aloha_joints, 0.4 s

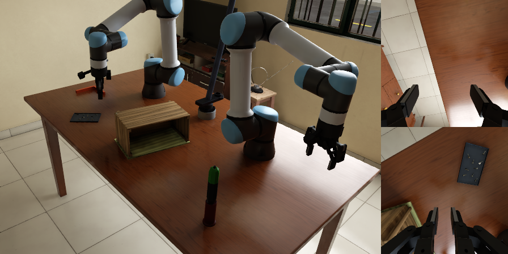R joints 11 6 105 109 97 -140, 529 -220 962, -2 -13 -99, -47 -87 13, 22. L joints -78 -10 112 102 90 -90, 275 794 1021, -1 -1 -100, -21 -98 1, 84. Camera 1223 1163 1638, -60 -63 -49, -74 67 4
[-1.362, -0.171, 1.949, 1.775, 1.573, -1.572, 0.98, 0.197, 0.102, 1.839, 1.901, 1.695, -2.451, 0.26]

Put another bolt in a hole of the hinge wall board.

[-1.359, -0.173, 1.952, 1.782, 1.578, -1.569, 0.98, 0.167, -0.003, 2.209, 2.445, 1.984, -2.347, 0.26]
